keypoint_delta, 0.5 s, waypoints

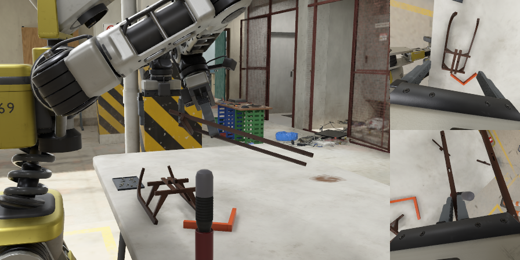R 41 153 921, 28 87 -41, -14 -39 -91, 11. L -101 174 1250, 0 100 0, 95 0 32, 110. Base. Camera 447, 0 16 99, 100 0 0

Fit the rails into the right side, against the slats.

R424474567479493471480499492 L500500500500500500500500500
